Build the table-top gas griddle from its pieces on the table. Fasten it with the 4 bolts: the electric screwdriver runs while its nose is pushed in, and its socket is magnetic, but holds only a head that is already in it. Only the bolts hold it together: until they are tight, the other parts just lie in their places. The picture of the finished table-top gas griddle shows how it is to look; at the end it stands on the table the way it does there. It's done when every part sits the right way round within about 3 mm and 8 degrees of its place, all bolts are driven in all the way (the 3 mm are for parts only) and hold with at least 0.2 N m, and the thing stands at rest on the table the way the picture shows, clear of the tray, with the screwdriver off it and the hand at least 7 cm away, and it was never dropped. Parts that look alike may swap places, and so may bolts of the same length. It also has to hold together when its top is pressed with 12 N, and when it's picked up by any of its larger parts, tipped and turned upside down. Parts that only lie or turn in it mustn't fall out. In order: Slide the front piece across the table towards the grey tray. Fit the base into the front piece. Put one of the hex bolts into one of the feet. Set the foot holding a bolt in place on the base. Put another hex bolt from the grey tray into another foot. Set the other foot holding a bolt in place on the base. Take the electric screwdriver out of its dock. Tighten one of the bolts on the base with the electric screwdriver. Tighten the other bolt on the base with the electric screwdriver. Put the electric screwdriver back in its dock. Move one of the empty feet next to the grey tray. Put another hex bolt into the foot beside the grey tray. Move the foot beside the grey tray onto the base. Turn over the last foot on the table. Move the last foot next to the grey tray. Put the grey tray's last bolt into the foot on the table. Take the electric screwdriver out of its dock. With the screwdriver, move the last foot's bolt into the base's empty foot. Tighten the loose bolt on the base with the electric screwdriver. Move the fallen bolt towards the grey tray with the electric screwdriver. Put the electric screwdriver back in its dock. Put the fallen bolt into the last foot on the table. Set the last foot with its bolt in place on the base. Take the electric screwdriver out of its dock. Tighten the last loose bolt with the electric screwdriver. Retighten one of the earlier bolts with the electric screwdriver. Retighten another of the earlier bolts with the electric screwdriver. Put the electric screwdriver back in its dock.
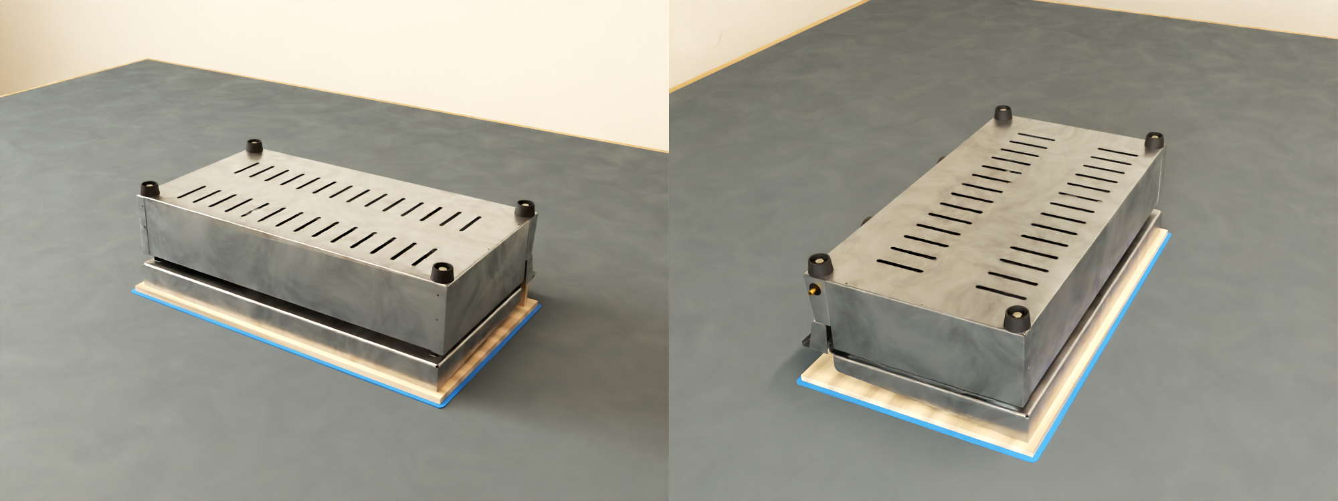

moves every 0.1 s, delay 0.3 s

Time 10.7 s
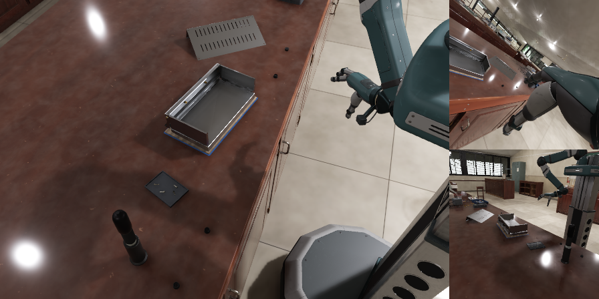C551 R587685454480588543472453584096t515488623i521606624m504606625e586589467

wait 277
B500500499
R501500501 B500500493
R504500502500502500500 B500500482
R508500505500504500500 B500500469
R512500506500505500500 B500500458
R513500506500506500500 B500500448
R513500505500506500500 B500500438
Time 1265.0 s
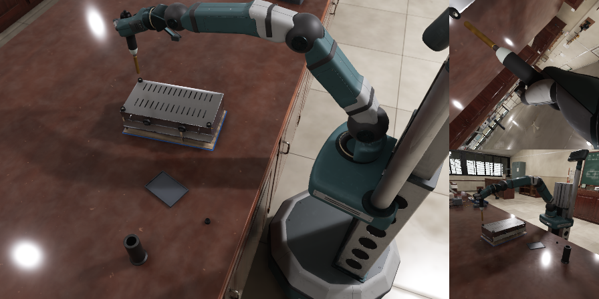C551 R418658515448519583418516445000t536565602i520536572m505535570e551634457

hold
hold
hold
hold
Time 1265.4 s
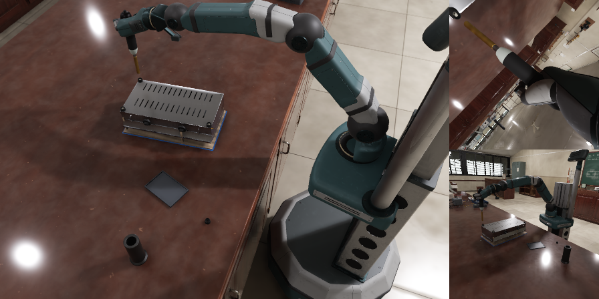C551 R418658515448519583418516445000t536565601i520536572m506535570e551634457

Ri502508481
hold
hold
hold
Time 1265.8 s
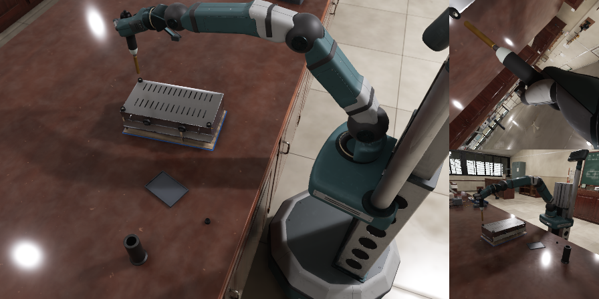C551 R418658515448519583418516445000t536565601i520536572m506535570e551634457

hold
hold
hold
hold
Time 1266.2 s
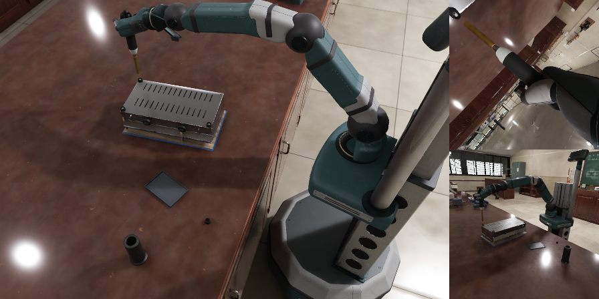C551 R418658515448519583418516445000t536565601i520536572m506535570e551634457

hold
hold
hold
hold
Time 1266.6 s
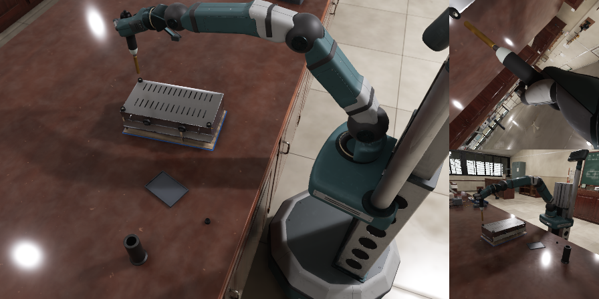C551 R418658515448519583418516445000t536565601i520536572m506535570e551634457

hold
hold
hold
hold
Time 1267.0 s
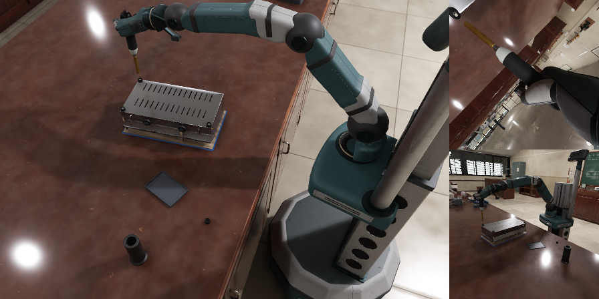C551 R418658515448519583418516445000t536565601i520536572m506535570e551634457

hold
Ri501508482
hold
hold
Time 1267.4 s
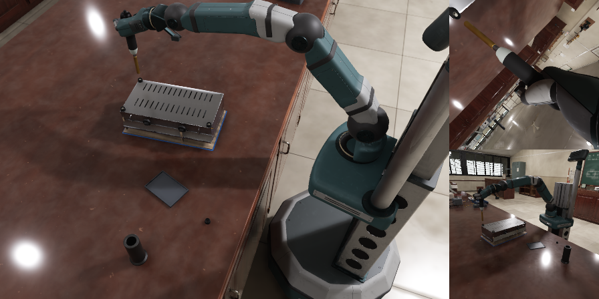C551 R418658515448519583418516445000t536565601i520536572m506535570e551634457

hold
Rm500509483
hold
Ri502508482
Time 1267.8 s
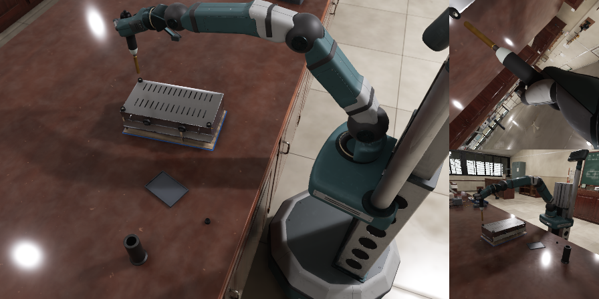C551 R418658515448519583418516445000t536565602i519536572m506535570e551634457

hold
hold
hold
hold
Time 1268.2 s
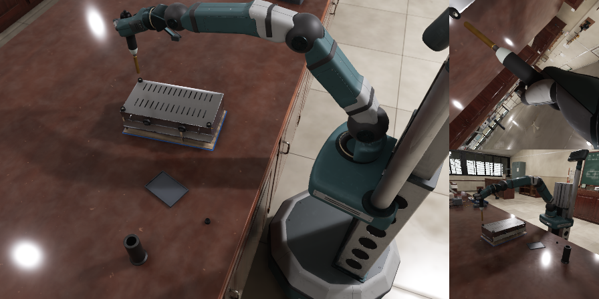C551 R418658515448519583418516445000t536565602i519536572m505535570e551634457

hold
hold
hold
Ri503507482
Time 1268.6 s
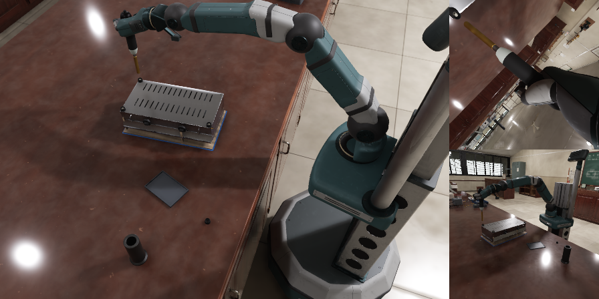C551 R418658515448519583418516445000t536565602i519536572m505535570e551634457

hold
hold
hold
hold
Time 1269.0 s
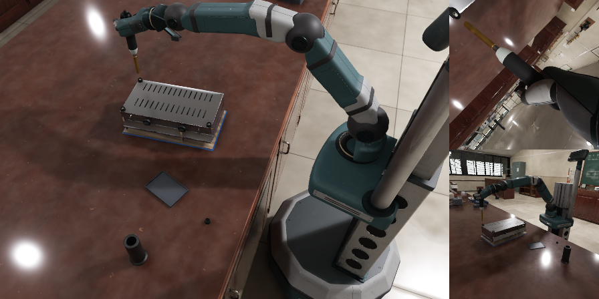C551 R418658515448519583418516445000t536565602i520536572m505535570e551634457

hold
hold
hold
hold
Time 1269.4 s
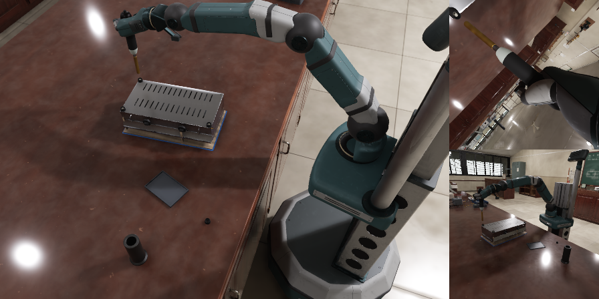C551 R418658515448519583418516445000t536565601i520536572m505535570e551634457

hold
Rm501509483
hold
hold
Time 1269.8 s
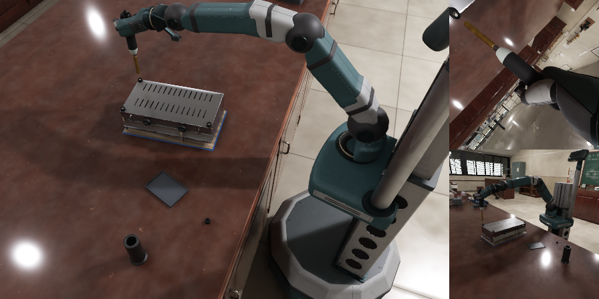C551 R418658515448519583418516445000t536565601i520536572m505535570e551634457

Ri502508482
hold
hold
hold
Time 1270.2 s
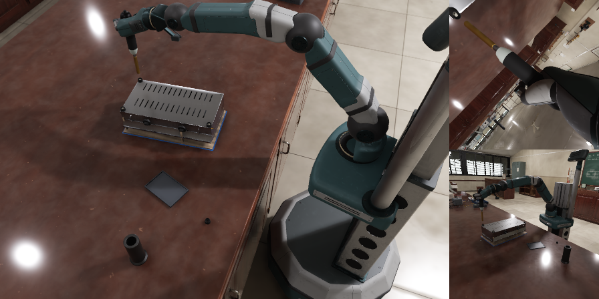C551 R418658515448519583418516445000t536565601i520536572m506535570e551634457

hold
hold
hold
hold
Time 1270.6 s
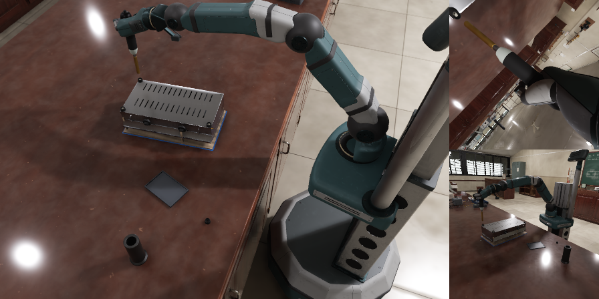C551 R418658515448519583418516445000t536565601i520536572m506535570e551634457

hold
hold
hold
hold
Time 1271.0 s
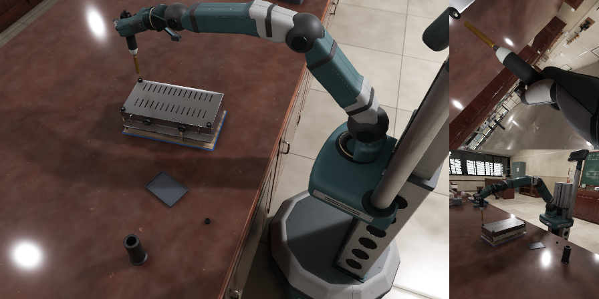C551 R418658515448519583418516445000t536565601i520536572m506535570e551634457

hold
hold
hold
hold
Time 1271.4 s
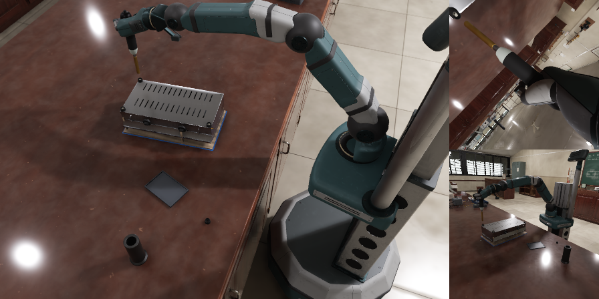C551 R418658515448519583418516445000t536565601i520536572m506535570e551634457

hold
Ri501508481
hold
hold
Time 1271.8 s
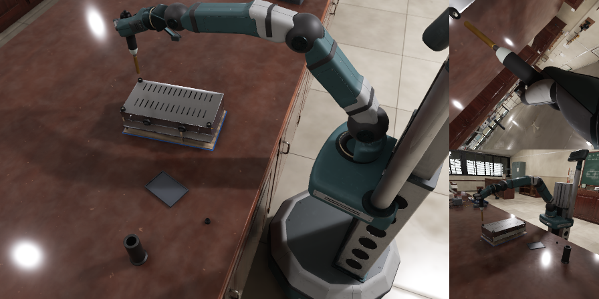C551 R418658515448519583418516445000t536565601i520536572m506535570e551634457

hold
hold
hold
hold
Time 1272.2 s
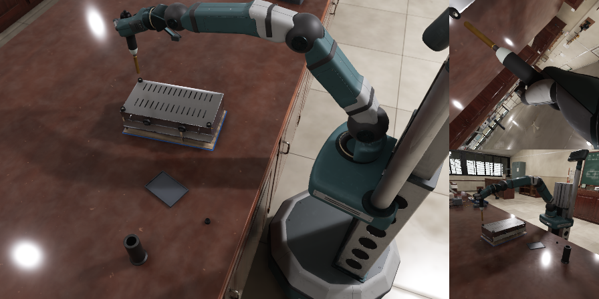C551 R418658515448519583418516445000t536565602i519536571m506535570e551634457

Ri502508482
hold
hold
hold
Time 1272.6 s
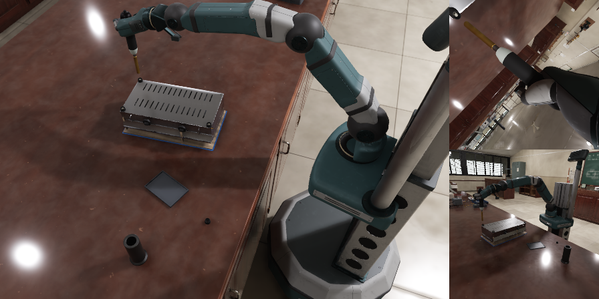C551 R418658515448519583418516445000t536565602i519536572m506535570e551634457

hold
Rm500509483
hold
hold
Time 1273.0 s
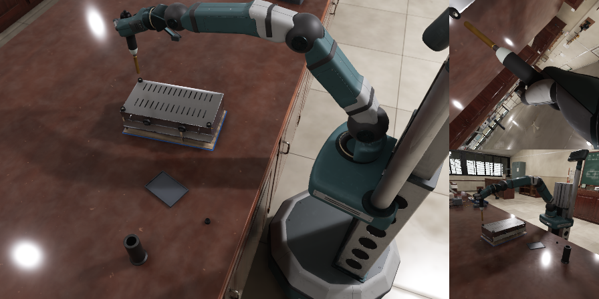C551 R418658515448519583418516445000t536565602i519536572m506535570e551634457

Ri503507481
hold
hold
hold
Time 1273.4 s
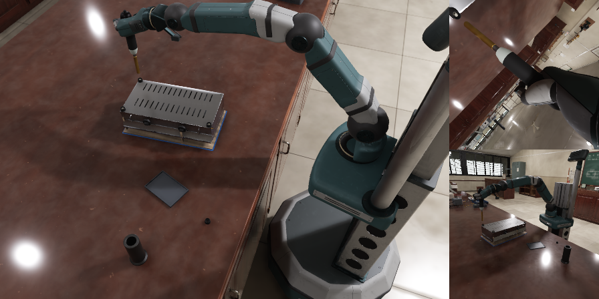C551 R418658515448519583418516445000t536565602i519536572m505535570e551634457

hold
hold
hold
hold
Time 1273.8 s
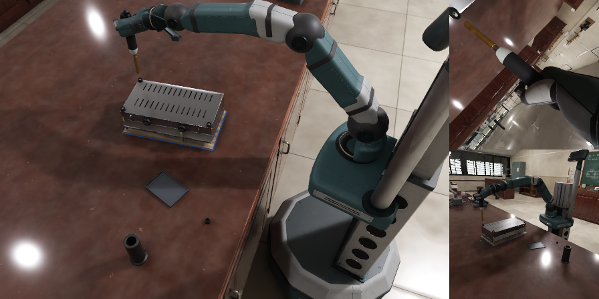C551 R418658515448519583418516445000t536565601i520536572m505535570e551634457

hold
hold
Ri502508482
hold
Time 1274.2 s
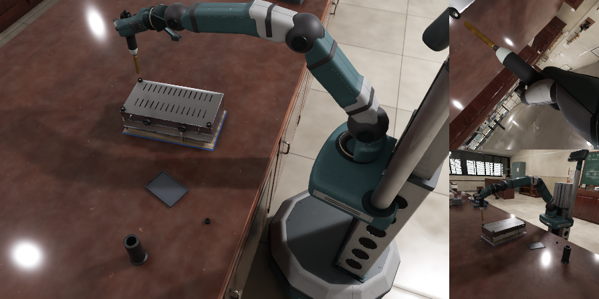C551 R418658515448519583418516445000t536565601i520536572m505535570e551634457

hold
hold
hold
hold
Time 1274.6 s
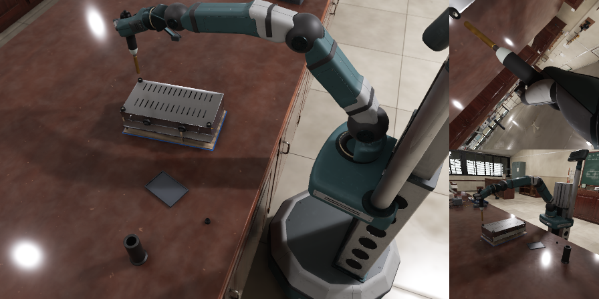C551 R418658515448519583418516445000t536565601i520536572m505535570e551634457

hold
hold
hold
Rm501509483
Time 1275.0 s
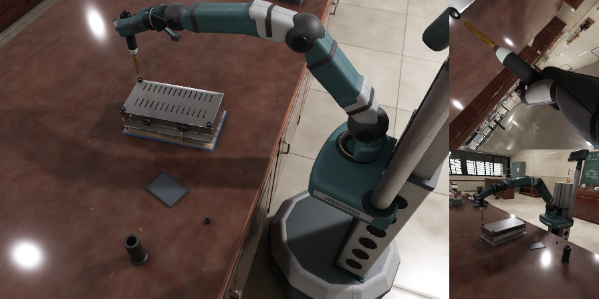C551 R418658515448519583418516445000t536565601i520536572m505535570e551634457

hold
hold
hold
hold
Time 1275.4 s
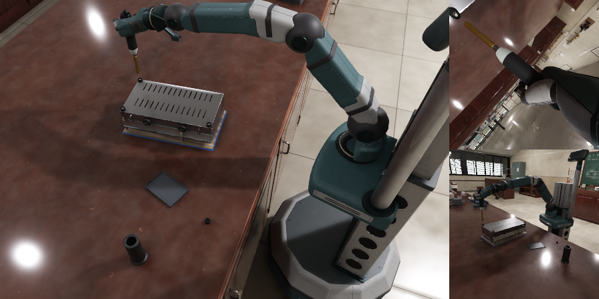C551 R418658515448519583418516445000t536565601i520536572m506535570e551634457

hold
hold
hold
hold
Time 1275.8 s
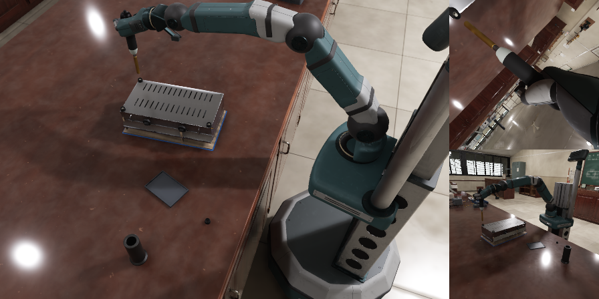C551 R418658515448519583418516445000t536565601i520536572m506535570e551634457

hold
hold
hold
hold
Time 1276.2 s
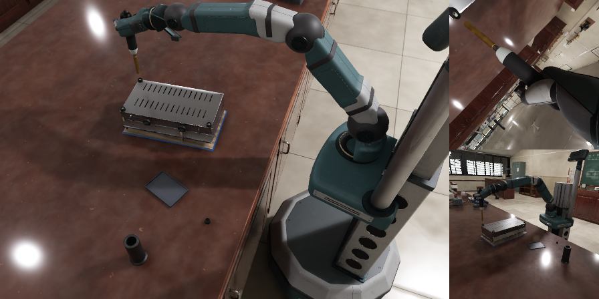C551 R418658515448519583418516445000t536565601i520536572m506535570e551634457

hold
hold
hold
hold
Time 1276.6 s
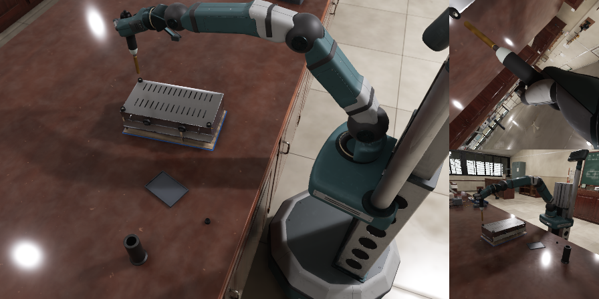C551 R418658515448519583418516445000t536565601i520536572m506535570e551634457

hold
hold
hold
hold
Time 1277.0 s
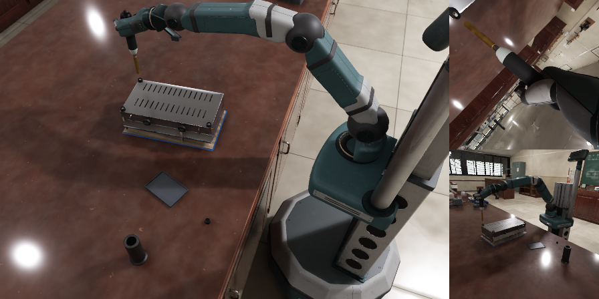C551 R418658515448519583418516445000t536565601i520536572m506535570e551634457

R495500497
R485501493499498499500
R474505487499497499500
R466510481499496499500
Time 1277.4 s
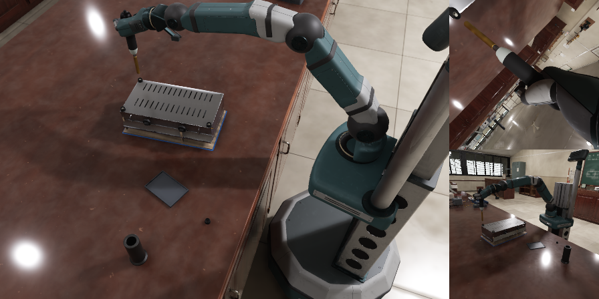C551 R418658515448519583418516445000t536565601i520536572m506535570e551635457

R469519481499496499500
R480531487
R492536494
R499536497500499500500
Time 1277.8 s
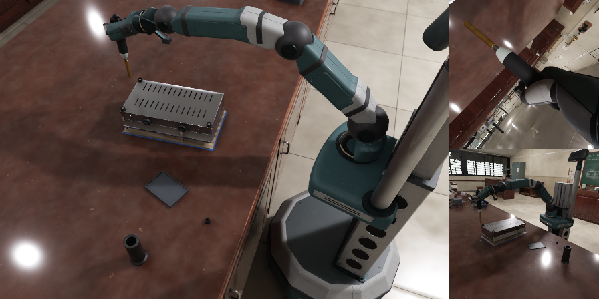C551 R405663509444521580421516441000t536565601i520536572m506535570e541645458

R501532498
R501526499
R501520501
R500517501
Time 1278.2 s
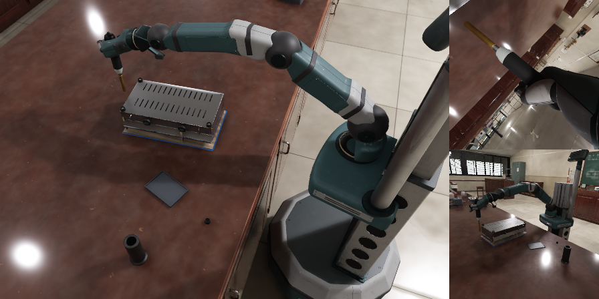C551 R403678507443520580422517440000t536565601i520536572m506535570e539648458

R500516500
R500515499i501508481
R500511499
R500505500
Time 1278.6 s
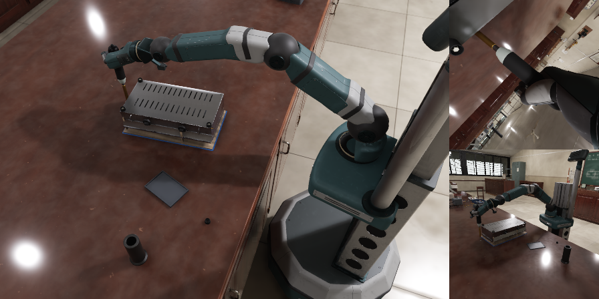C551 R403686508443520580421517440000t536565601i520536572m506535570e538649458

hold
hold
Rm500509483
Ri502508481
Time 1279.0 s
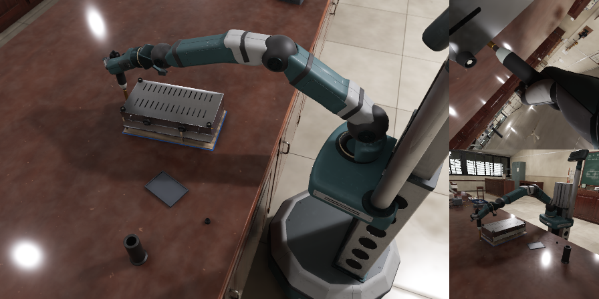C551 R403689508443520580421517440000t536565601i519536571m506535570e537650458

hold
hold
hold
hold
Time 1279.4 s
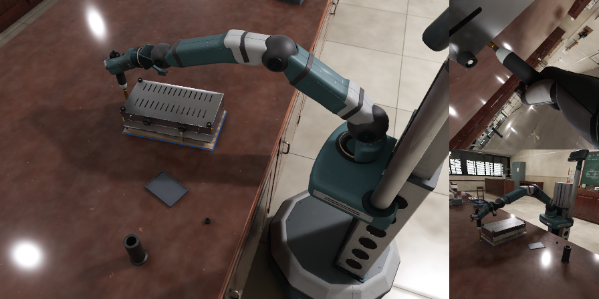C551 R403689508444520580421517440000t536565602i519536571m505535570e537650458

hold
hold
Ri503507482
hold
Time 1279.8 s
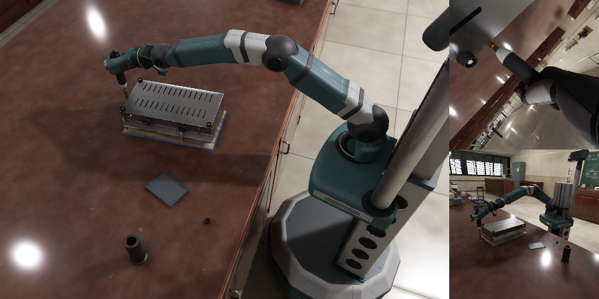C551 R403689508444520580421517440000t536565602i519536571m505535570e537650458

hold
hold
hold
hold
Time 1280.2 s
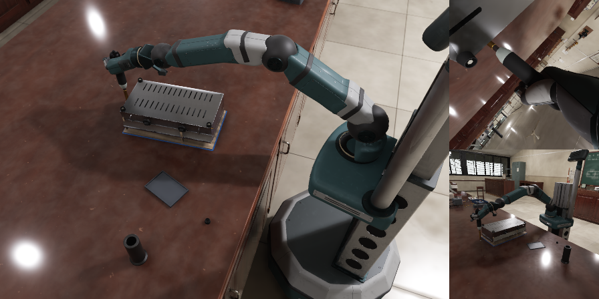C551 R403689508444520580421517440000t536565601i520536572m505535570e537650458

hold
hold
hold
Rm501510483
